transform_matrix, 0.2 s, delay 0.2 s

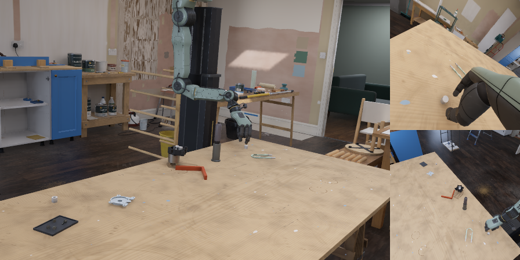R 53 479 49, -2 2 -100, 37 93 1, 20, tips 20 29 148, 20 83 150, 8 53 90, -13 48 79. Base. Camera 2060 1713 615, -76 -61 -22, -63 77 7
matrix: -0.928 0.373 -0.022 0.053 0.373 0.928 0.017 0.479 0.027 0.007 -1.000 0.049; gripper: 0.020; thumb: 0.020 0.029 0.148; index: 0.020 0.083 0.150; middle: 0.008 0.053 0.090; ring: -0.013 0.048 0.079
base: 0.000 0.000 0.000

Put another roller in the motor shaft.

matrix: -0.948 0.318 0.002 0.049 0.318 0.948 0.009 0.483 0.001 0.009 -1.000 0.045; index: 0.020 0.084 0.150; middle: 0.008 0.053 0.089
